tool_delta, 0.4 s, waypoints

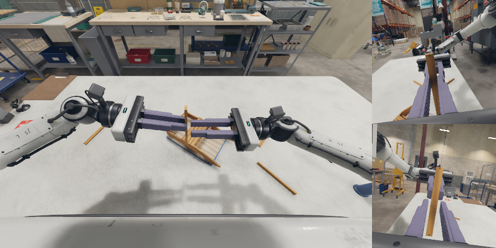R 26 302 220, -100 0 1, 1 0 100, 27. L -10 280 220, 98 20 0, 0 0 -100, 16. Base. Head 0 52. Camera 587, 0 79 62, 100 0 0

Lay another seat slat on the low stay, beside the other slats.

R499500516500500501500 L500500500500500500497 E500501
